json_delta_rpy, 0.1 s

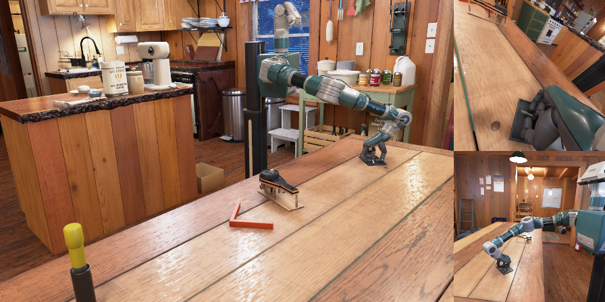R 555 -232 0, 5 -16 -99, -95 -31 0, 5, tips 18 32 106, 18 62 108, 6 44 74, -10 40 66, -21 40 59. Base. Camera 739 -1832 558, -47 83 -30, 88 48 -4

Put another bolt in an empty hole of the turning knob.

{"arm": {"grip": 0.04, "thumb": {"thumb_x": 0.0, "thumb_y": 2.2, "thumb_z": 0.0}, "index": {"index_x": 0.3, "index_y": -1.6, "index_z": 0.1}}}
